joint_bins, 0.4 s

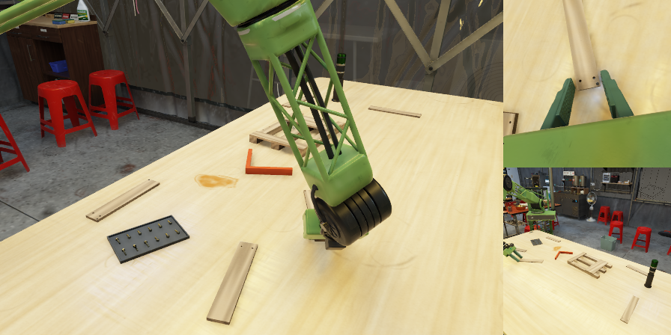R joints 15 63 91 64 49 34, 946 -62 9, 16 67 -73, 97 -23 0, 45. Torso joints 688. Base. Camera 644 -669 506, 21 87 -45, 97 -23 0

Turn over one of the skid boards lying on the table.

128 127 129 128 128 128 84 128 128 128 128
